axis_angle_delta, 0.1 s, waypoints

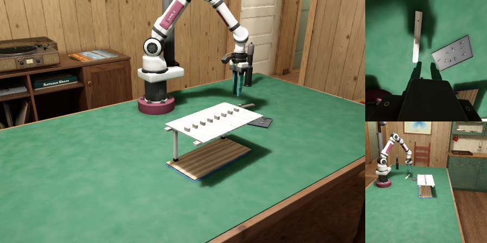R 252 265 96, 4 -4 -100, 100 -9 4, 24. Camera 1231 -710 570, -75 52 -41, 57 82 0

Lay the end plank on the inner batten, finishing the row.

position: -1.3 2.6 -1.5; rotation: 0.75 0.50 -0.44 2.5
